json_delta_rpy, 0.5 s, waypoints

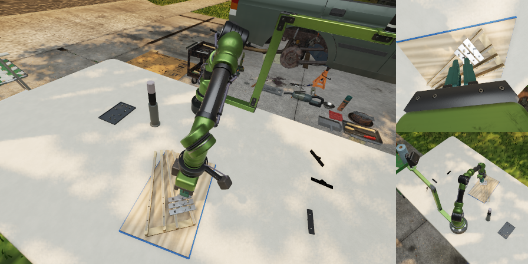R 493 159 79, 1 -9 -100, 98 19 -1, 13. Camera 721 275 562, -66 -29 -69, -47 88 8

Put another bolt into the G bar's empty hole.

{"arm": {"position": {"x": -82.3, "y": -171.2, "z": 56.2}, "rotation": {"roll": 1.5, "pitch": 1.9, "yaw": 28.3}}}
